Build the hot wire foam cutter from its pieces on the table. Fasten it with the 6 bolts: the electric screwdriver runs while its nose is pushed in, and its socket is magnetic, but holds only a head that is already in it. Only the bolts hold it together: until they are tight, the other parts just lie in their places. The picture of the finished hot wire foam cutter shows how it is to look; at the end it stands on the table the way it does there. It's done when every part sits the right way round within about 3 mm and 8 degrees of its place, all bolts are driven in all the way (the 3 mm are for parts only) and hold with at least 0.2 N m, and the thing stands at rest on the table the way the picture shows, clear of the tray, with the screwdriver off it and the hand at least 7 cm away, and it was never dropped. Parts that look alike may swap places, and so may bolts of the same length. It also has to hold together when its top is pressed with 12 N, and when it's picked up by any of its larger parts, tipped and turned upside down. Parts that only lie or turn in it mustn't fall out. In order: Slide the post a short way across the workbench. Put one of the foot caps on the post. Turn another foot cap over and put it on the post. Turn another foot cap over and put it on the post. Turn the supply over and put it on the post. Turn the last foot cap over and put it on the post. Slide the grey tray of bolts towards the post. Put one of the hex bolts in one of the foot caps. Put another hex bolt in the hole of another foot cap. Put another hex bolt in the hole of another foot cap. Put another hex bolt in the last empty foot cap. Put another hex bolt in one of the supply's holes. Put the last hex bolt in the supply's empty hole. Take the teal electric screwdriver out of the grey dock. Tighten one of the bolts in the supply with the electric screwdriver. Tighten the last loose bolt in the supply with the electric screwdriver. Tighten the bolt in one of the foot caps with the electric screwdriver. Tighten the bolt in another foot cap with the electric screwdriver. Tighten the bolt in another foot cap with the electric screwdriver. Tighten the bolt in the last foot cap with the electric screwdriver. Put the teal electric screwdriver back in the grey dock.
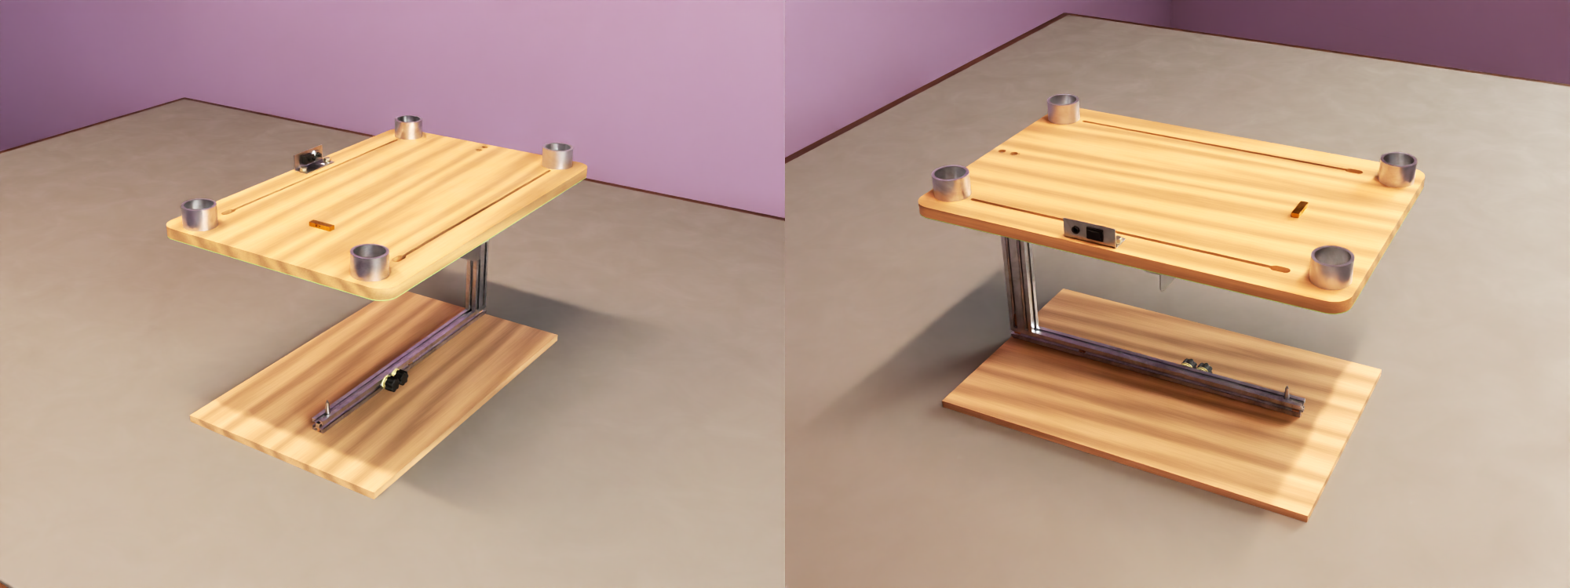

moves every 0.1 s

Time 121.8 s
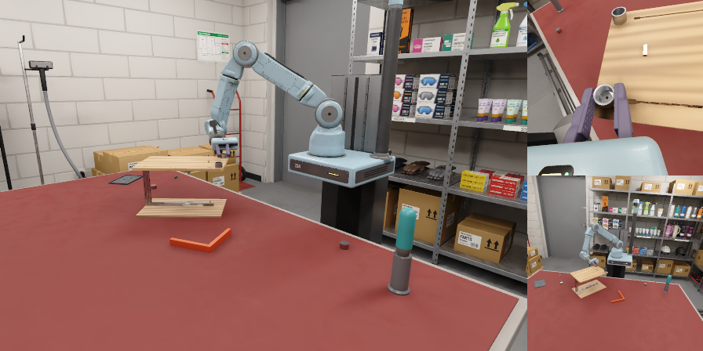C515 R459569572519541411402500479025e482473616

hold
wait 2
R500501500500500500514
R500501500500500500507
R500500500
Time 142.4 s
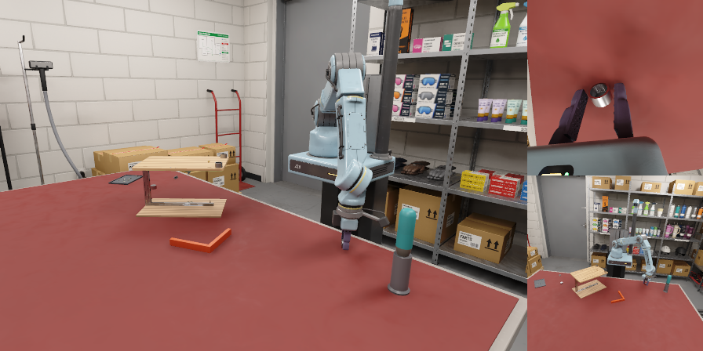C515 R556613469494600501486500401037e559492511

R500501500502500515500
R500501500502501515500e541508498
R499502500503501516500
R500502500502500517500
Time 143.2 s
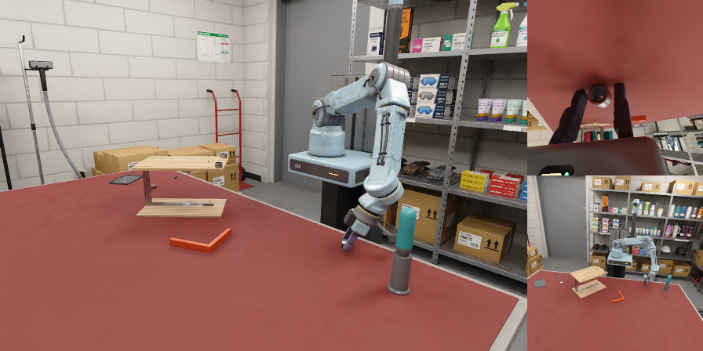C515 R556613469458590506486500401037e590500511

R500501500
hold
hold
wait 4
R500500500500500500496
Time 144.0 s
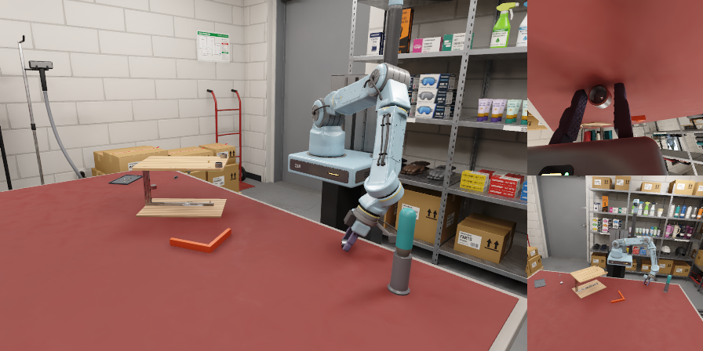C515 R556614469458590506486500401037e590501511

R500499502
R501499504500500500492
R501499504
R500500503
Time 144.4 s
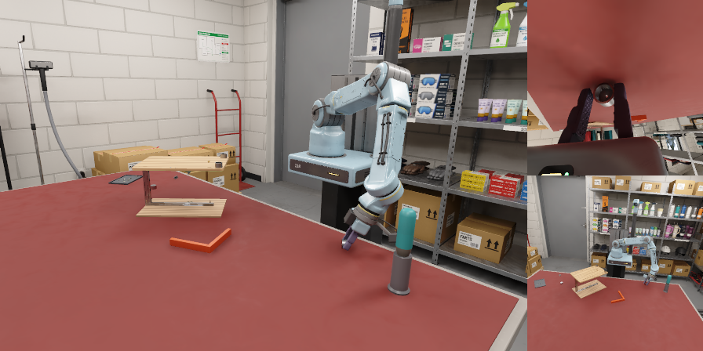C515 R556613470458590506486500401029e591500511

hold
hold
R500500500500500500493
hold
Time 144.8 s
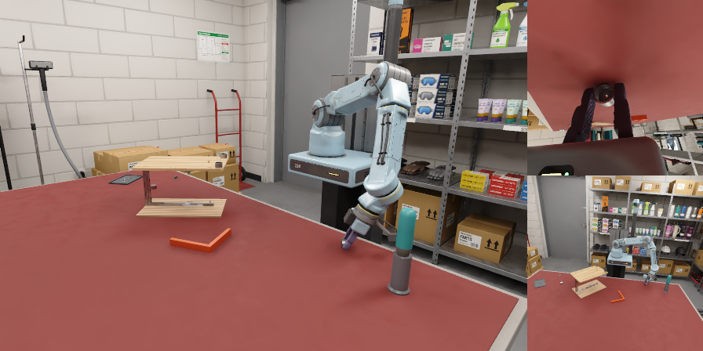C515 R556613470458590506486500401025e591500511

hold
hold
R500500500500500500496
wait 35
R500496500
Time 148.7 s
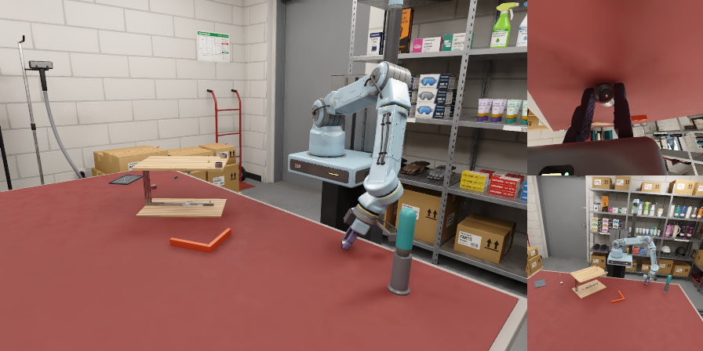C515 R556613470458590506486500401025e591500511

R500490500
R497482502500501500500
R493475504
R485470509501503499500
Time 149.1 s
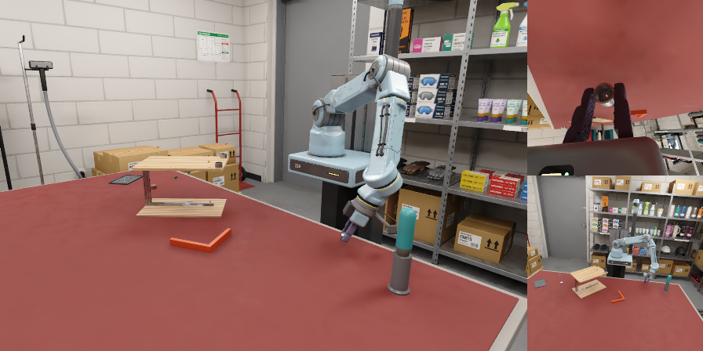C515 R555606471458590506485500401025e590494513

R477468514502506498500
R471469519502509496500
R469471523502512495500
R467473525503513495500
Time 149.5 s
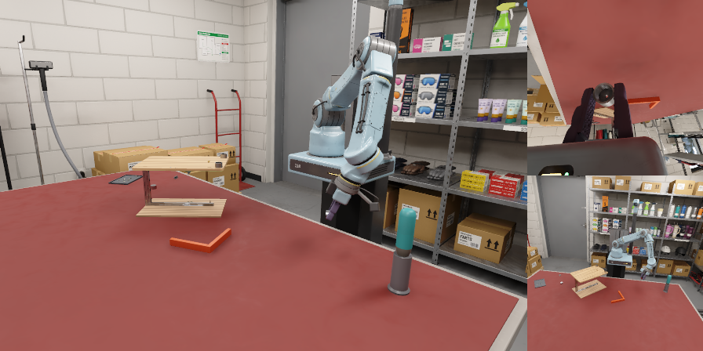C515 R543593479464592513473503404025e579480518

R465474526503514494500
R463477526503515493500
R462479525502516492500
R463481525501516491500
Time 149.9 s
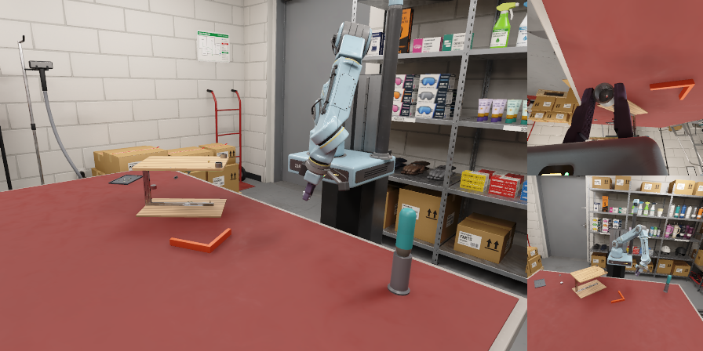C515 R528582490478595523453511412025e562470523

R464482527501517490500e452483519
R463482527500517490500
R461482526498516489500
R462483525497516489500
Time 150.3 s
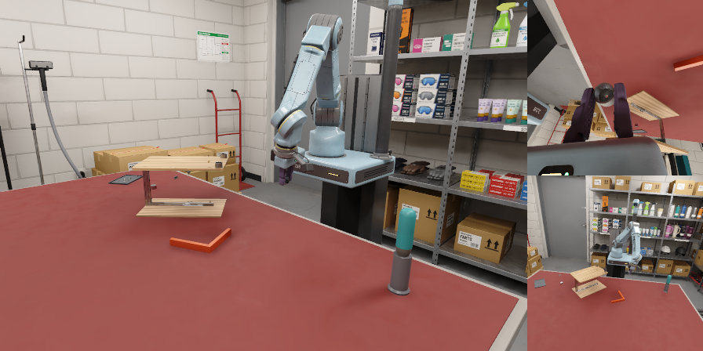C515 R512574502499597525435518426025e542463533

R462485525496516489500
R462486525495516489500
R462487524494516489500
R459487523492516490500
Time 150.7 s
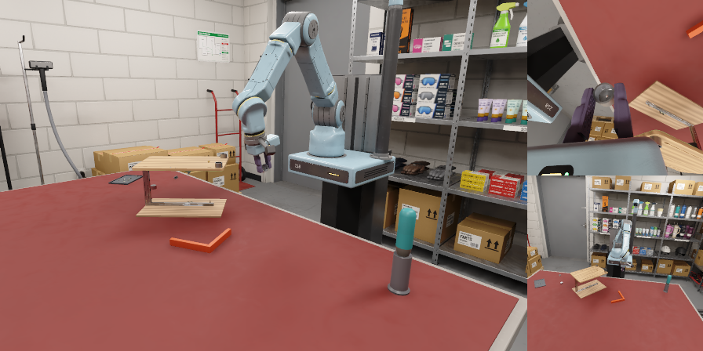C515 R495568513520597515423525442025e525459545

R458489523491516491500
R458489523490516491500
R458489523489516492500
R459490523488516493500
